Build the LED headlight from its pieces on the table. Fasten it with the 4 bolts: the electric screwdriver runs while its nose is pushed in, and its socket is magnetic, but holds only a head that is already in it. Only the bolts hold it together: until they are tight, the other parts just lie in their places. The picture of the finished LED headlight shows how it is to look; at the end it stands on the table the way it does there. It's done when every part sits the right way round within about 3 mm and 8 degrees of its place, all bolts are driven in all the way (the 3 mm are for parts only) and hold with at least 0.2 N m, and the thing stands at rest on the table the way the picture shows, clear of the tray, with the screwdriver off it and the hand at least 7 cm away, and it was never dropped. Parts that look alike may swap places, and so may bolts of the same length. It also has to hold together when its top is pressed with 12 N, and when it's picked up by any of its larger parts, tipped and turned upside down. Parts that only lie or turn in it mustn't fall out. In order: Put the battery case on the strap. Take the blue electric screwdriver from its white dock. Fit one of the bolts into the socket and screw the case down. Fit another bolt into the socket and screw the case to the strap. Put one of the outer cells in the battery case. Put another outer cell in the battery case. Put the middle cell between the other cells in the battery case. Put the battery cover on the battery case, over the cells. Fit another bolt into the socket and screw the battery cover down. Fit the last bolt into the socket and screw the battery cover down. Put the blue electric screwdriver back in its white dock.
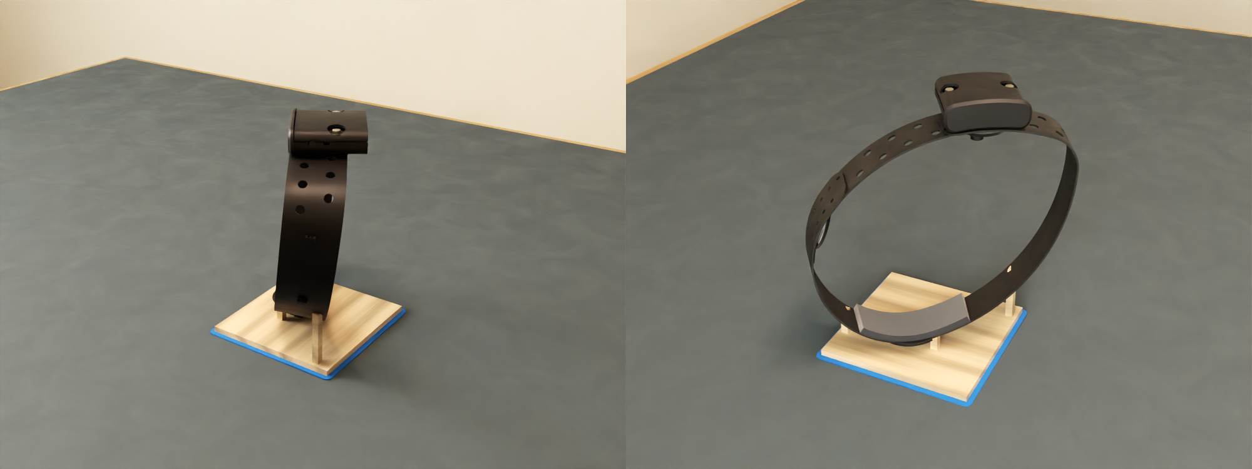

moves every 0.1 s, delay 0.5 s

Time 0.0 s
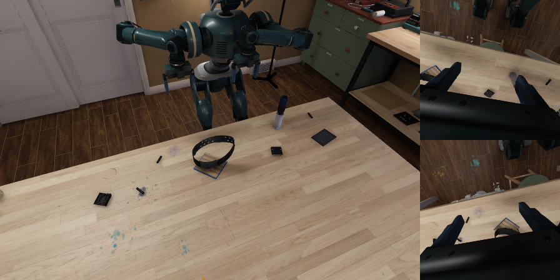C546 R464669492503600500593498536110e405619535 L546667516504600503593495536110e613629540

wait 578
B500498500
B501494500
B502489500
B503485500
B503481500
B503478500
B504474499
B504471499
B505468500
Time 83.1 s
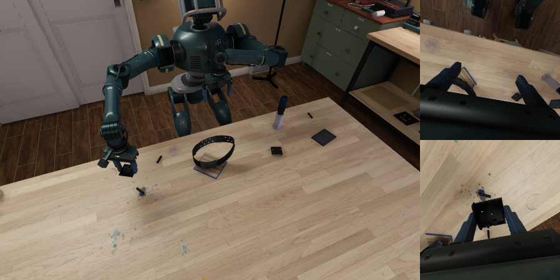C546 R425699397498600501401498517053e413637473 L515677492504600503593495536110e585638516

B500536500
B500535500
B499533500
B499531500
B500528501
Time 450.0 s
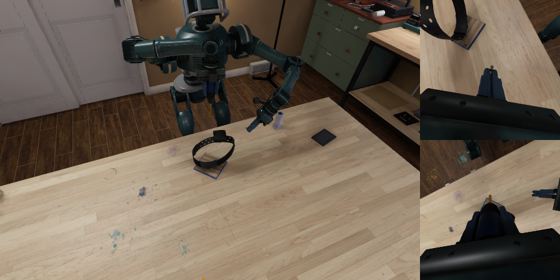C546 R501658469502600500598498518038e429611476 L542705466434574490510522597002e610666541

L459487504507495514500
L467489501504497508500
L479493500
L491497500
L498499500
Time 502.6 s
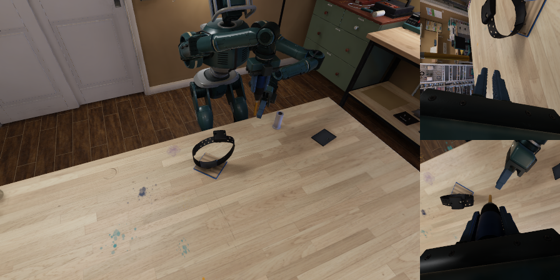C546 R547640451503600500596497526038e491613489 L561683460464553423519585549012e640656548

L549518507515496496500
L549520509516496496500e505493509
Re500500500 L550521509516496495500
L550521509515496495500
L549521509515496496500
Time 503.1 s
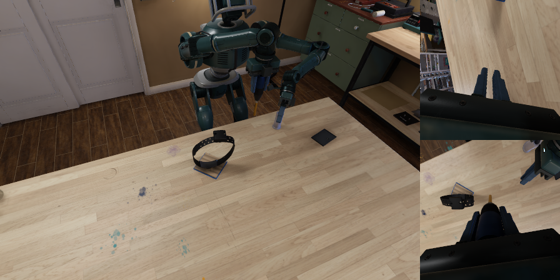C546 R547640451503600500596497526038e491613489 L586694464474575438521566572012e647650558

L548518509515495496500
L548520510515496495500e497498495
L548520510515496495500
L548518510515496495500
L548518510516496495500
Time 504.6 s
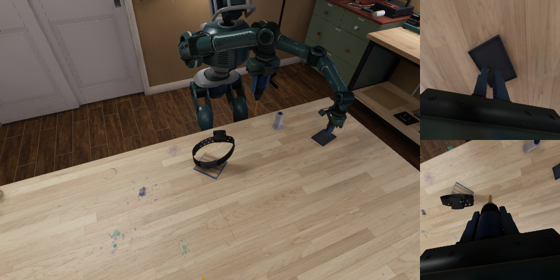C546 R547640451503600500596498526038e490612489 L655725477499600505510495599012e640655548

hold
hold
hold
hold
hold
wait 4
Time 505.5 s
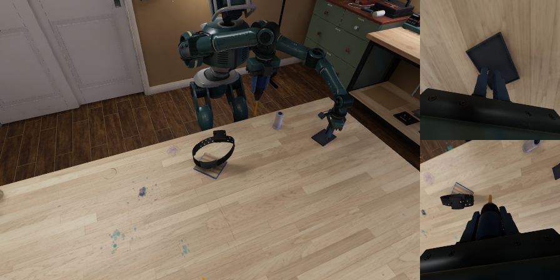C546 R547640451503600500596498526038e490612489 L655726477500600505510495599012e639656547

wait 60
L502498500
L510492500
L517487499
L520485499
L517487499
L510492499
hold
hold
hold
hold
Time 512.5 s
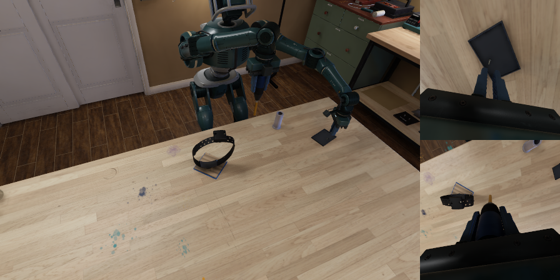C546 R547640451503600500596498526038e490612489 L662721477499600505510495599012e637655545

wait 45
L499501500
L495507500
L492513500
L490515499
L490514499
L489514499
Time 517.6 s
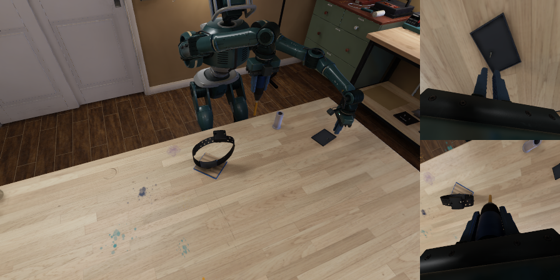C546 R547640451503600500596498526038e490612489 L663720477499600505510495599012e637655544

L490513499
L491511499
L494509500
L498508500
L499507500
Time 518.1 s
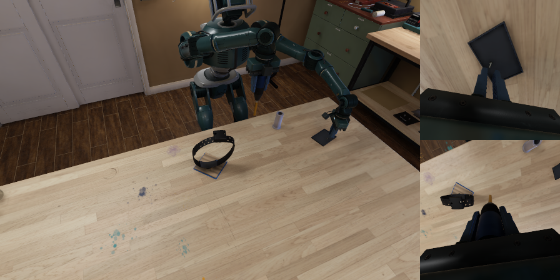C546 R547640451503600500596498526038e490612489 L658727476500600505509495599012e637658545

hold
hold
hold
hold
L500500500500500500497
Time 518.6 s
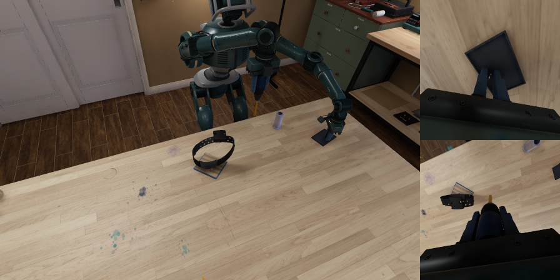C546 R547640451503600500596498526038e490612489 L656732476500600505510495599012e636660545

L500500500500500500509
L500500500500500500509
L500500500500500500497
hold
hold
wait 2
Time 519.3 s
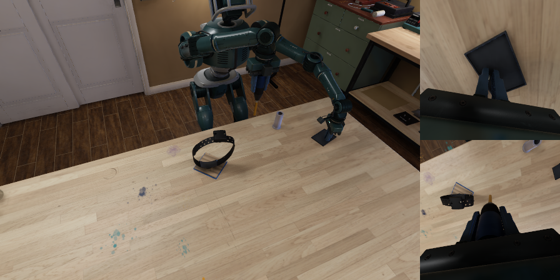C546 R547640451503600500596498526038e490612489 L656732476500600505510495599011e636660545

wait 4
L498500502
L495500503
L493500504
L493500503
L496500502
hold
hold
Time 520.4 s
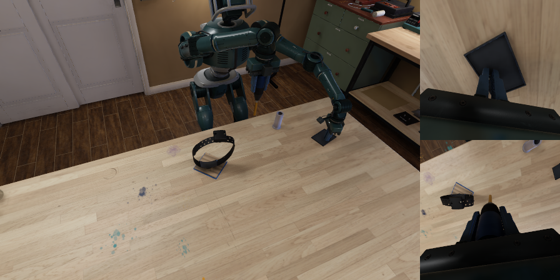C546 R547640451503600500596498526038e490612489 L655732477500600505510495599006e637660546

hold
L499500500
L499500500500500500505
hold
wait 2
L500500500
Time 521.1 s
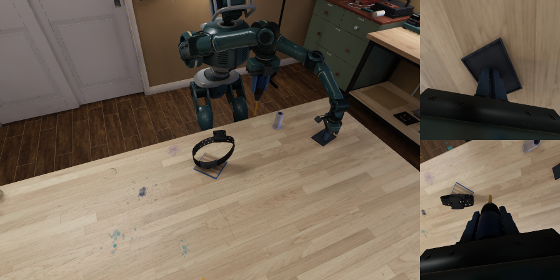C546 R547640451503600500596498526038e490612489 L653732478500600505510495599006e639659547

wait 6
L501497500
L502493500
L506491500500501500500
L511493500500503500500
L510496500
hold
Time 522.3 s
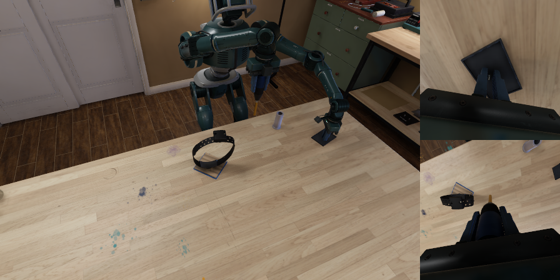C546 R547640451503600500596498526038e490612489 L653732477500600505510495599011e639659547

hold
hold
hold
hold
hold
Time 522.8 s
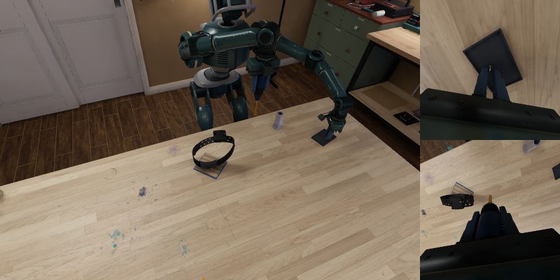C546 R547640451503600500596498526038e490612489 L656729477500600505512495599011e638658547

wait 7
L500501500500498500500
L501503500500493500500
L501504500501490500500
L500503500
L499501500500498500500
hold
hold
hold
L501501500
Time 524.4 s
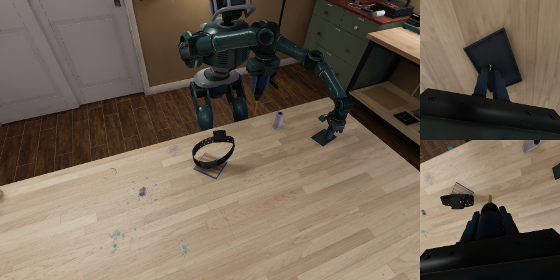C546 R547640451503600500596498526038e490612489 L657731477499600506502494600011e637659546

L501502500
L500503500
L500503499
L500503500
L500503500
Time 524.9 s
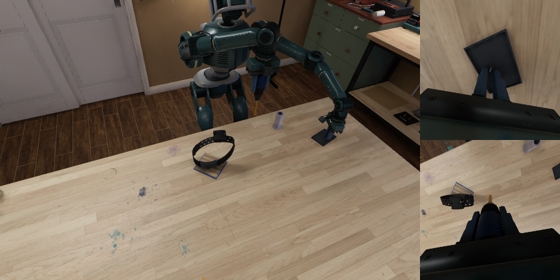C546 R547640451503600500596498526038e490612489 L657731477499600505502495600011e638659546

L500503500
L500503500
L500500500
hold
hold
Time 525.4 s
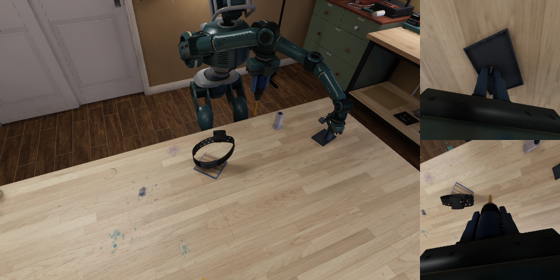C546 R547640451503600500596498526038e490612489 L657732477499600505502495600011e637660545

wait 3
L500500501500500500497
hold
L500500500500500500497
L500500500500500500497
L500500500500500500497
hold
L500500500500500500497
